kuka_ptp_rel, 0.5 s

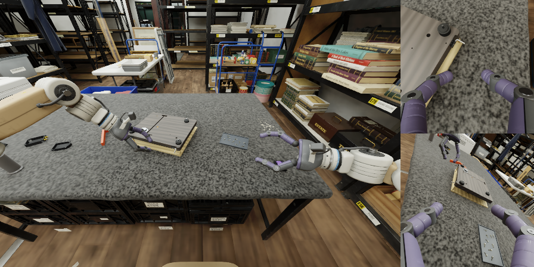R joints 55 79 -66 120 -9 20 132, 433 -206 947, 46 87 -20, 81 -32 49, 70, tips 0 -44 146, 0 43 147. L joints 93 39 -79 66 -74 25 132, 523 213 878, 12 -62 -78, -98 -18 -1, 40, tips 0 28 146, 0 -29 147. Torso joints 382. Base. Head 0 39. Camera 120 -1 1262, 78 0 -63, 0 -100 0

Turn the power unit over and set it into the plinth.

R: PTP_REL {A1 10.20, A2 -5.24, A3 -0.60, A4 -7.82, A5 -18.16, A6 3.32, A7 -46.88}
R: GRIP(70.5)
L: PTP_REL {A1 -0.01, A2 0.04, A3 0.03, A4 0.08, A5 0.00, A6 -0.03, A7 0.04}
L: GRIP(40.2)
